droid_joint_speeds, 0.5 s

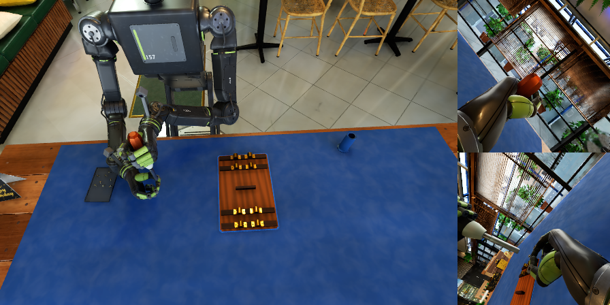R joints 14 10 -17 84 101 -33 7, 538 -5 124, 7 99 7, 100 -7 0, 0, tips 18 39 106, 20 52 108, 6 45 64, -11 43 57, -22 42 51. L joints 34 3 -50 106 -50 -58 144, 563 -55 330, 74 -66 12, -64 -75 -16, 0, tips 35 -64 102, 20 -37 68, 5 -36 68, -9 -32 64, -21 -30 62. Torso joints 391. Base. Camera 860 225 824, -53 0 -85, 4 100 -2

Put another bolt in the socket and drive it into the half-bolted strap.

[0.00, 0.00, 0.00, 0.00, 0.00, 0.00, 0.00, 1.00, 0.000, 0.000, 0.000, 0.000, 0.000, 0.000, 0.000, 0.000, 0.000, 0.000, 0.000, 0.000, 0.000, 0.000, 0.000, -0.03, 0.00, -0.02, -0.05, -0.07, 0.02, 0.07, 1.00, 0.000, 0.000, 0.000, 0.000, 0.000, 0.000, 0.000, 0.000, 0.000, 0.000, 0.000, 0.000, 0.000, 0.000, 0.000, -0.001, 0.000, 0.000, 0.000]
